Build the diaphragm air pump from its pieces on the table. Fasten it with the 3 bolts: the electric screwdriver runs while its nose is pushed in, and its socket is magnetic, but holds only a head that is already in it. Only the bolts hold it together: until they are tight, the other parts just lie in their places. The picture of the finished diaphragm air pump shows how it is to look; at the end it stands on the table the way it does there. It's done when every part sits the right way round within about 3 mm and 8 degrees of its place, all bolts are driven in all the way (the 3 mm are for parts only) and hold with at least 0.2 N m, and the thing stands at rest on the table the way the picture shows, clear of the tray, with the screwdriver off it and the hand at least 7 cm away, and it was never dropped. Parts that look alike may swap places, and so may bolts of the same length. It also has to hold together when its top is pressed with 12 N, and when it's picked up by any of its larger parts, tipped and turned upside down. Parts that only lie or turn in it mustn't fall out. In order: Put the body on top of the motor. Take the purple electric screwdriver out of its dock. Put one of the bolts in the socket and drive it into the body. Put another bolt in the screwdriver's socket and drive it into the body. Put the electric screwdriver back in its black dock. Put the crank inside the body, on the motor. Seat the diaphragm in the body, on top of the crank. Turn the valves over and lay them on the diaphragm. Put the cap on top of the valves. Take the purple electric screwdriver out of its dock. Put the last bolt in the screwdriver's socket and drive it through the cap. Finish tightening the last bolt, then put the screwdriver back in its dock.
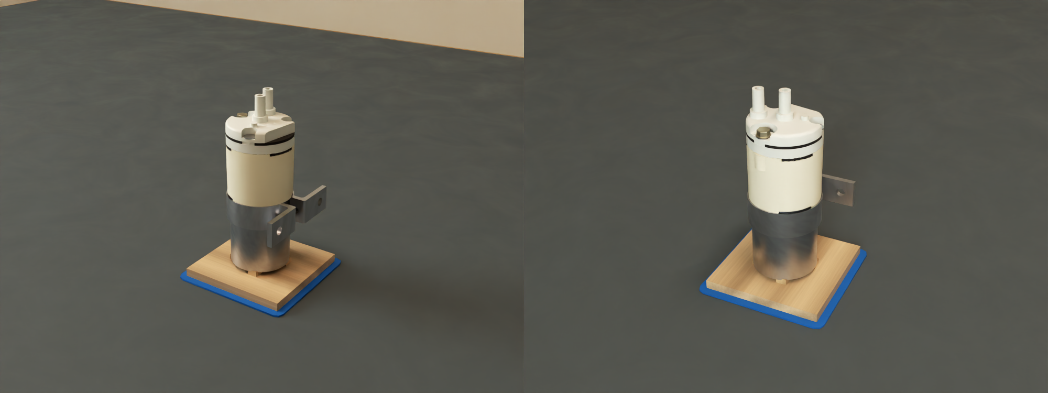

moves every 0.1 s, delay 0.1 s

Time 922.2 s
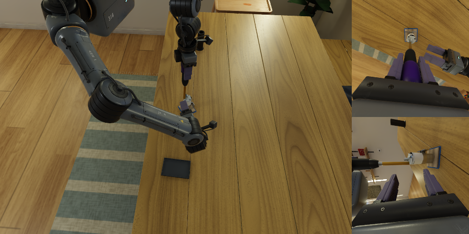C554 R510703406489531594530592473060e454624353 L510671424500600499523500403034e529591493

L500508500
L500504500
L500497500
L500501500
L500508500
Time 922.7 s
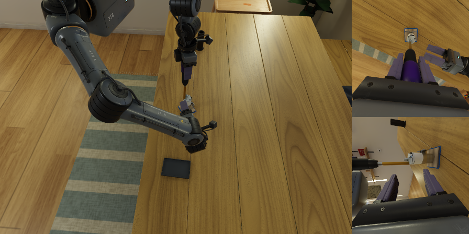C554 R510703406489531594530592473060e454624353 L510670424500600499522499403034e529591493

L500504500
L500497500
L500501500
L500508500
L500504500
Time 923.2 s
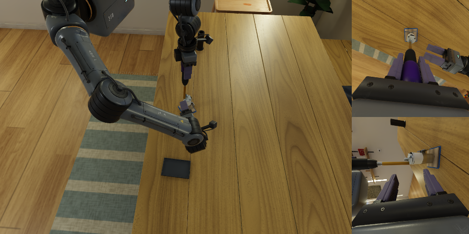C554 R510703406489531595530592473060e454624353 L510671424500600499522499402034e529591494

L500497500
L500500500
L500508500
L500504500
L500497500
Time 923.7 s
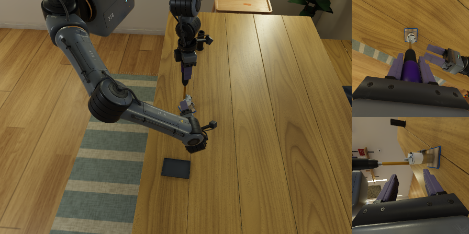C554 R510703406489531594530592473060e454624353 L510671424499600499522499403034e529592493

L500501500
L500508500
L500504500
L500497500
L500501500
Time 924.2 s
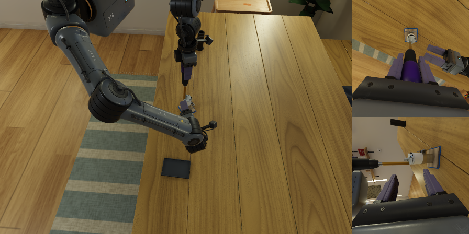C554 R510703406489531594530592473060e454624353 L510671424499600499523499403034e529591493

L500508500
L500504500
L500497500
L500500500
L500508500
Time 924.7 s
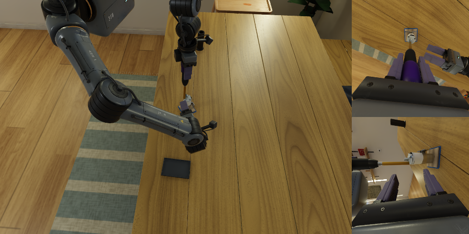C554 R510703406489531594530592473060e454624353 L510670424500600499522499403034e529591494

L500504500
L500497500
L500501500
L500508500
L500504500
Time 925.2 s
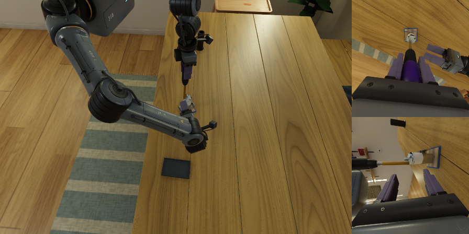C554 R510703406489531594530592473060e454624353 L510671424500600499522499402034e529591494

L500497500
L500500500
L500508500
L500504500
L500497500
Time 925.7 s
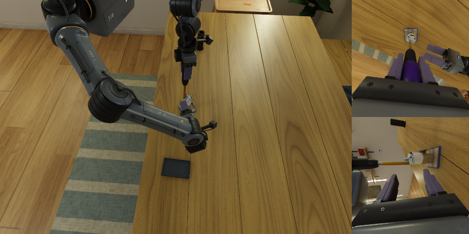C554 R510703406489531594530592473060e454624353 L510671424499600499522499403034e529592494

L500501500
L500508500
L500504500
L500497500
L500500500
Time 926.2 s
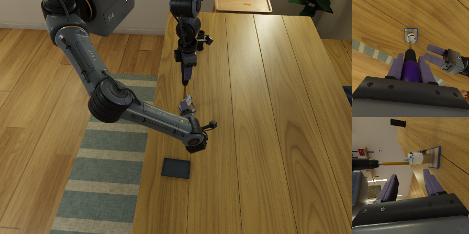C554 R510702406489531594530592473060e454624353 L510671424499600499523500403034e529592493

L500508500
L500504500
L500497500
L500500500
L500508500
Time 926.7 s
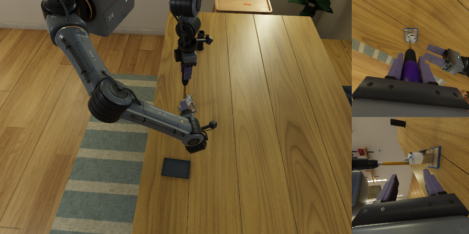C554 R510703406489531594530592473060e454624353 L510670424500600499522499403034e529591493

L500504500
L500497500
L500501500
L500508500
L500504500
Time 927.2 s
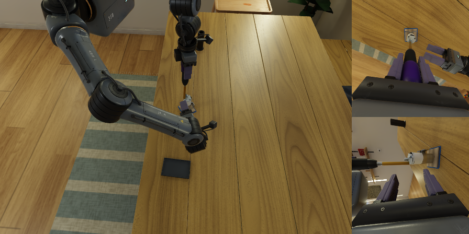C554 R510703406489531594530592473060e454624353 L510671424500600499522499402034e529592493

L500497500
L500500500
L500507500
L500504500
L500497500
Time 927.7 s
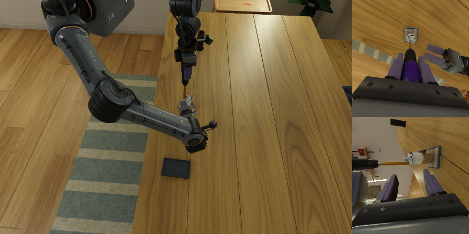C554 R510703406489531594530592473060e454624353 L510671424500600499522499403034e529592493

L500496500
hold
L500499500
hold
hold
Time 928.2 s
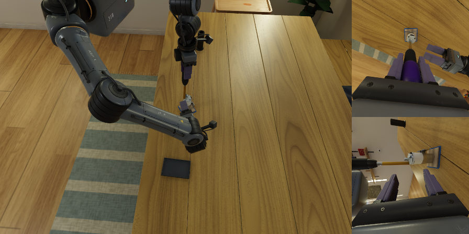C554 R510703406489531594530592473060e454624353 L510670425500600499522499402034e529591494

L500503500
L500508500
L500505500
L500497500
L500501500
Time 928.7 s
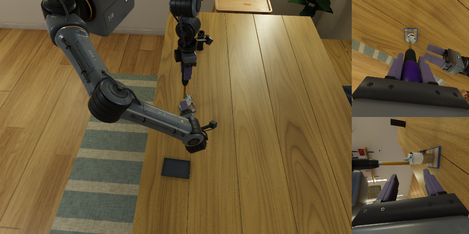C554 R510702406489531594530592473060e454624353 L510671424500600499523499403034e529592493

L500508500
L500504500
L500497500
L500501500
L500508500
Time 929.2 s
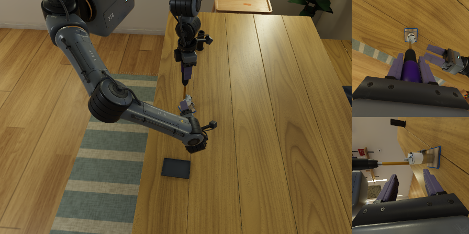C554 R510703406489531594530592473060e454624353 L510670424500600499522499403034e529591493

L500504500
L500497500
L500500501
L500508500
L500504500
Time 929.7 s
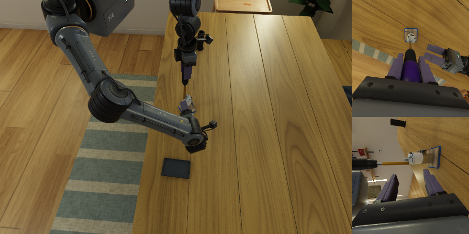C554 R510703406489531594530592473060e454624353 L510671425500600499522499402034e529592494

L500497500
L500501500
L500508500
L500504500
L500497500
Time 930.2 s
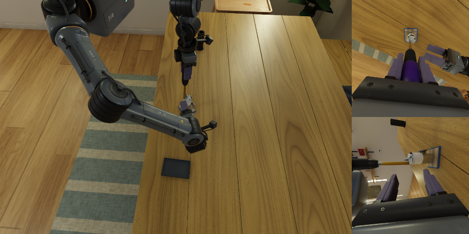C554 R510703406489531594530592473060e454624353 L510671424500600499523499403034e529592493

L500500500
L500508500
L500504500
L500497500
L500501501
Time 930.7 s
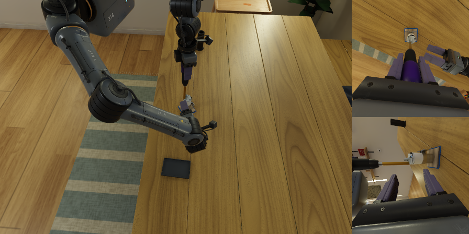C554 R510702406489531594530592473060e454624353 L510671424500600499523500403034e529592493

L500508500
L500504500
L500497500
L500500500
L500508500
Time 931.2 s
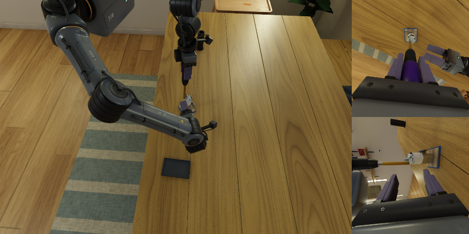C554 R510703406489531594530592473060e454624353 L510670424500600499522499403034e529591493

L500504500
L500497500
L500500500
L500508500
L500504500
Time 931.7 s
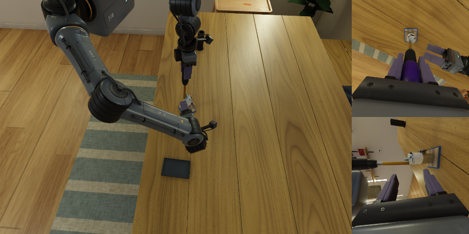C554 R510703406489531595530592473060e454624353 L510671424500600499522499402034e529592493

L500497500
L500501501
L500508500
L500504500
L500497500
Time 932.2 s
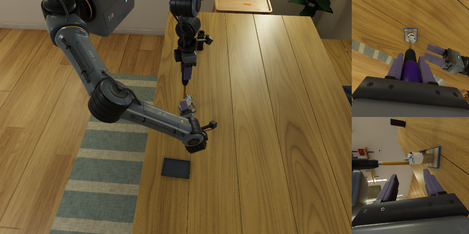C554 R510703406489531594530592473060e454624353 L510671424499600499522499403034e529592494

L500500500
L500508500
L500504500
L500497500
L500500501
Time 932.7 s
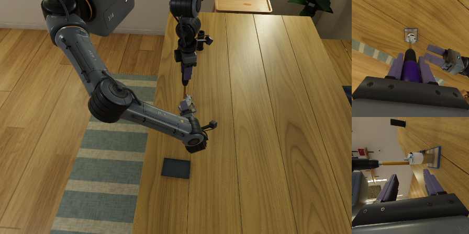C554 R510702406489531594530592473060e454624353 L510671424499600499523499403034e529592493

L500507500
L500504500
L500497500
L500501500
L500508500
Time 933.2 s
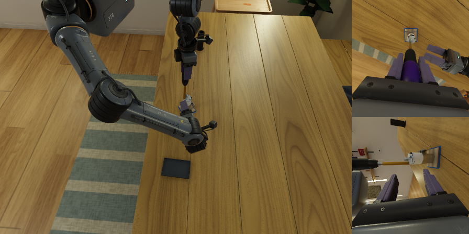C554 R510703406489531594530592473060e454624353 L510670424500600499523499403034e529592494

L500504500
L500497500
L500500500
L500507500
L500504500
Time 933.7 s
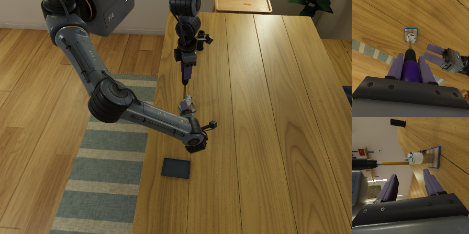C554 R510703406489531595530592473060e454624353 L510671424500600499522499402034e529592493

L500497500
L500500500
L500507500
L500504500
L500497500
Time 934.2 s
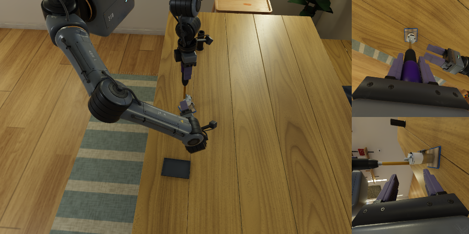C554 R510703406489531594530592473060e454624353 L510671424500600499522499403034e529592493

L500500500
L500507500
L500504500
L500497500
L500500500
